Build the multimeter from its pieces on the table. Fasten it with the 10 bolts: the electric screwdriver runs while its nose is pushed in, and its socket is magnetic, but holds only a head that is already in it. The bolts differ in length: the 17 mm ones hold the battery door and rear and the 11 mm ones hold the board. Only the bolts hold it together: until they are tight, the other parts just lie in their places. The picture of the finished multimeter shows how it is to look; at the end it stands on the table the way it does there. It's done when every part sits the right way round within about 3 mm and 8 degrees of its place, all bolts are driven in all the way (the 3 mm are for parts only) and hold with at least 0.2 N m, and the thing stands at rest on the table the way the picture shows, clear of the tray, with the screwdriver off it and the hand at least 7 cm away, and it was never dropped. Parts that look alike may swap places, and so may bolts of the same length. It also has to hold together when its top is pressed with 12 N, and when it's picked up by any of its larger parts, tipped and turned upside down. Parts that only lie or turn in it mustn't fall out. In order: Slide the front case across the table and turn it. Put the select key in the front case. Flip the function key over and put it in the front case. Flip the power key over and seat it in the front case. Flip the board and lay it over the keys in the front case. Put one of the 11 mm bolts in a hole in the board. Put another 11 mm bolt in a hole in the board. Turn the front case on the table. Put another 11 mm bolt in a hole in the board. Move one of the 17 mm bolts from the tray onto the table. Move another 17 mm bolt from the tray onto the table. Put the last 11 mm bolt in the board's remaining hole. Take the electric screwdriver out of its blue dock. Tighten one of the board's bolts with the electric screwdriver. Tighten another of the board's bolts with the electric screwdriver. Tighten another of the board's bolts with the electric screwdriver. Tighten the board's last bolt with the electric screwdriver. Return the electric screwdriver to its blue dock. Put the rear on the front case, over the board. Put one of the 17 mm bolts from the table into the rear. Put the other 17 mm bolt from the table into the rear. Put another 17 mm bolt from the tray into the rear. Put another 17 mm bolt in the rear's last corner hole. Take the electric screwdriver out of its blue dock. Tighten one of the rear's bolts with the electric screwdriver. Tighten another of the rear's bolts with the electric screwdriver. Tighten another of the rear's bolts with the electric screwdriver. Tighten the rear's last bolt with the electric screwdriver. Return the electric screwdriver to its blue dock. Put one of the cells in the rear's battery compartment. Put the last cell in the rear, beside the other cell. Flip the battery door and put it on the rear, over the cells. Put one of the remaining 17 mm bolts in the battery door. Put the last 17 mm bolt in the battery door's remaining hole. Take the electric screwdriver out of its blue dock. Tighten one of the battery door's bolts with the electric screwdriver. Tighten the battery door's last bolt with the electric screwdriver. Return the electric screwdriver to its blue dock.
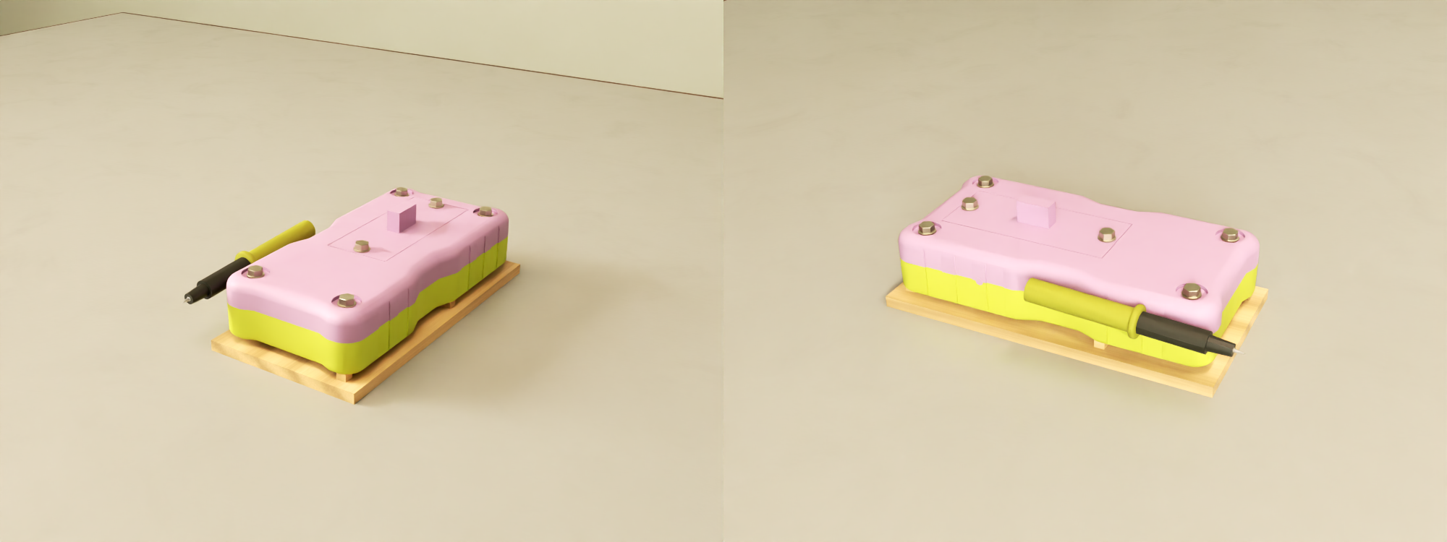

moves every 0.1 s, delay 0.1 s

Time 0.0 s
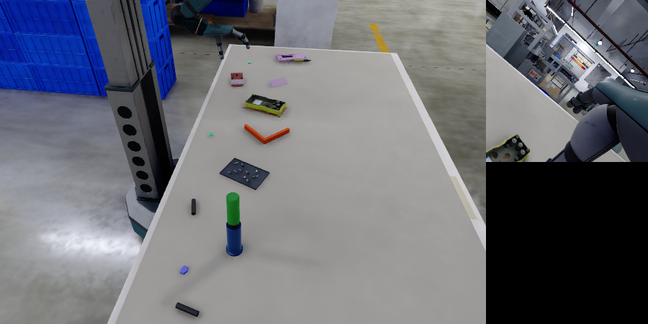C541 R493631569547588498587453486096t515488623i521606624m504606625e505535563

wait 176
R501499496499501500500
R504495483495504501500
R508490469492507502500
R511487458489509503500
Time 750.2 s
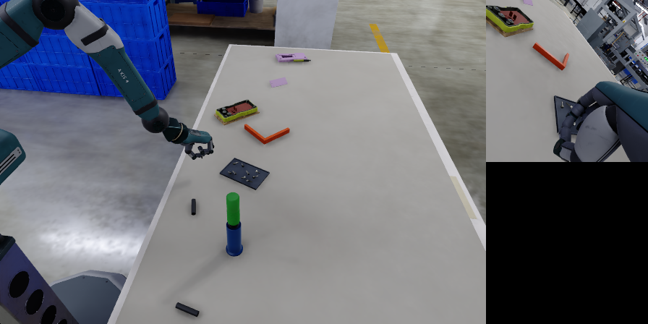C541 R468679465507600503591492541000t518538606i519552608m507543569e403550431

R532499544502496497500t500500499
R533500544502496497500
R532500543502496497500m500500501
R530501540502497498500t500501500
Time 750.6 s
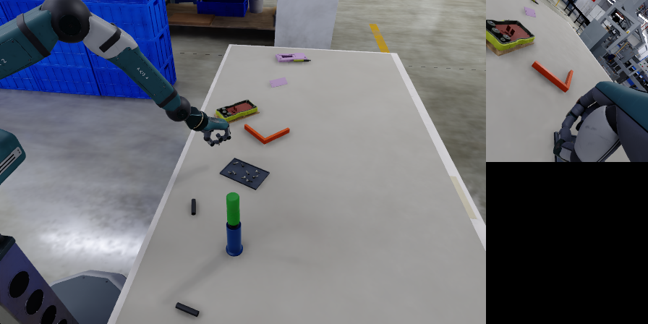C541 R480679480509599505588490546000t518538606i519552608m507543571e405560438

R524501533502498498500
R514500519
hold
hold
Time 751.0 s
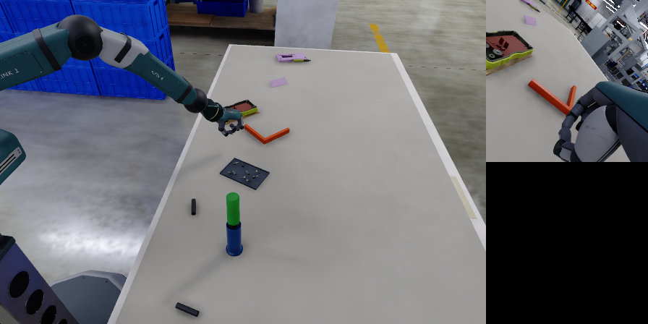C541 R492679496511599507586487549000t518538606i519552608m507543571e407571442

hold
Rm500500501
B505500500
B515500500
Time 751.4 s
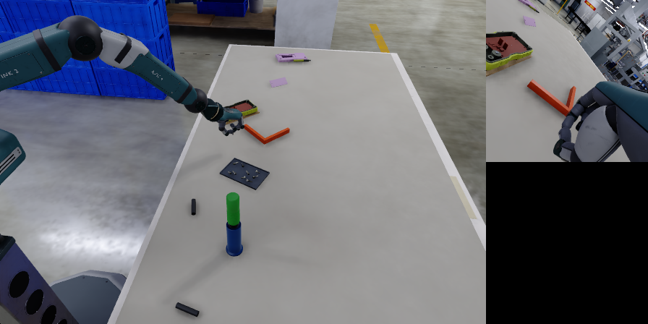C541 R492679496512599508586486549000t518538606i519552608m507543572e407571442

B529500500
B541500500
B552500500
B559500501
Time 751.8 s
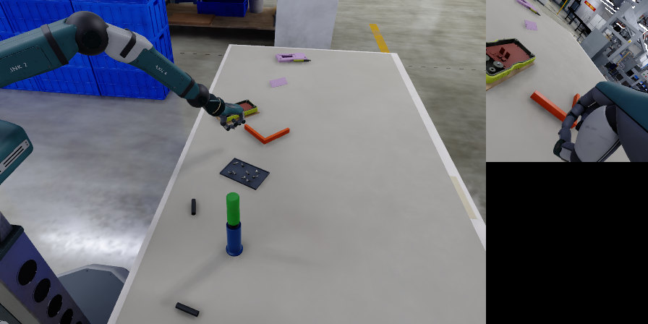C541 R493679506512599508586486549000t518538606i519552608m507543572e408571452

R500500501 B564500501
B566500501
B567500500
B563500500
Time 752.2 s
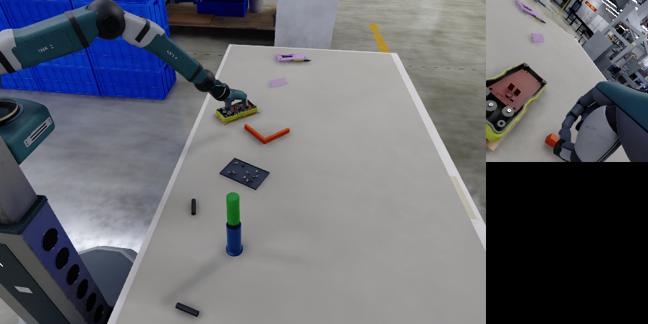C541 R497679532512599508586486549000t518538606i519552608m507543572e412571478

R500500499 B556500500
B546500500
B536500500
B523500500
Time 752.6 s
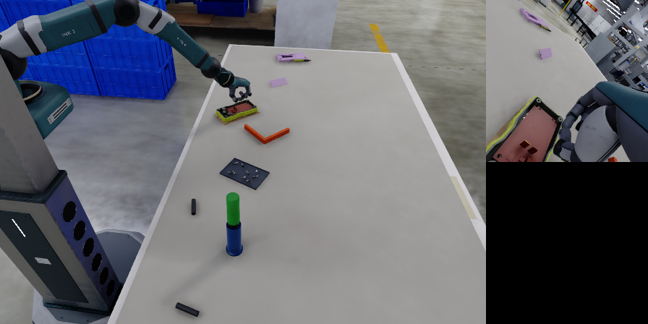C541 R500679556512599507586486549000t518538606i519552608m507543572e415571501

B510500501
hold
hold
hold
